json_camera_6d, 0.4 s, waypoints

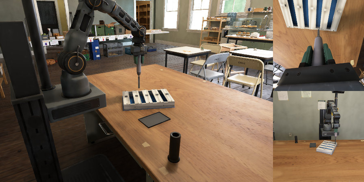R 15 -192 1172, 1 92 39, -93 16 -33, 30. Base. Camera 514, -2 -92 -38
{"arm": {"position": [0.015, -0.192, 1.172], "rotation": [0.368, 0.357, -0.859, -0.930, 0.156, -0.334], "gripper": 0.030}, "base": [0.000, 0.000, 0.000]}

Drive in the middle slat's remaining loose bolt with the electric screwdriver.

{"arm": {"position": [0.051, -0.188, 1.176], "rotation": [0.368, 0.358, -0.858, -0.929, 0.158, -0.333], "gripper": 0.001}, "base": [0.000, 0.000, 0.000]}
